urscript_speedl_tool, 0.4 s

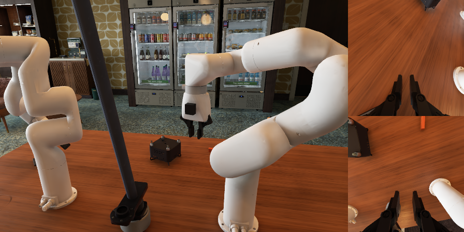R 74 343 808, 0 100 0, 86 0 -50, 26. L -555 498 1043, 68 73 -7, 27 -35 -90, 15. Camera 582, -1 33 94, 100 2 0

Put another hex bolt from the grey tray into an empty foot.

speedl(in_tool([0.000, 0.000, 0.000, 0.00, 0.00, 0.00]), a=5) # right
rq_move(179) # right
speedl(in_tool([-0.113, -0.027, -0.075, 0.11, 0.10, 0.67]), a=5) # left
rq_move(212) # left
